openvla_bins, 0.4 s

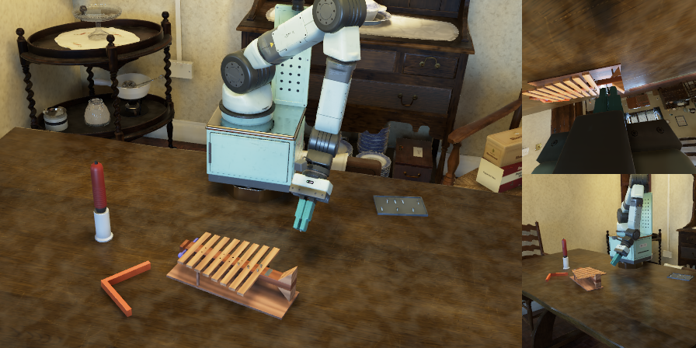R 99 128 1635, -28 94 -17, 91 21 -36, 6. Camera 1072, 4 -86 -51

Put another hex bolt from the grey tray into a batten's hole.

61 148 102 90 165 176 0
